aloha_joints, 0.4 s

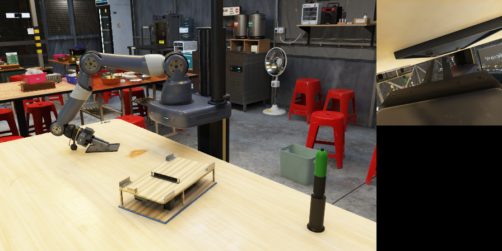R joints 31 91 52 5 103 3, 360 -161 789, -73 54 -42, -59 -81 0, 17. Torso joints 588. Base. Camera 977 1285 1332, -58 -76 -29, -79 61 -3
[0.544, 1.583, 0.913, 0.085, 1.796, 0.054, 0.15, 0.588, 0.000, 0.000, 0.000]

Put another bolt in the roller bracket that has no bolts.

[0.548, 1.598, 0.899, 0.089, 1.796, 0.057, 0.21, 0.588, 0.000, 0.000, 0.000]
